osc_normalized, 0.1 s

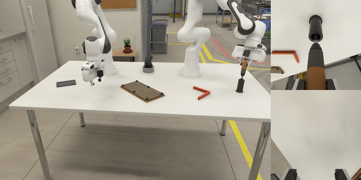R 570 -290 890, 0 0 -100, -93 38 0, 60. L 362 671 960, 37 -30 -88, 64 77 1, 30. Camera 1842 160 1439, -90 -14 -42, -14 99 -3

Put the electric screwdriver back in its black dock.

[0.000, 0.000, 0.000, 0.000, 0.000, 0.000, -0.49, 0.000, -0.002, -0.046, 0.000, 0.000, 0.000, 1.00]
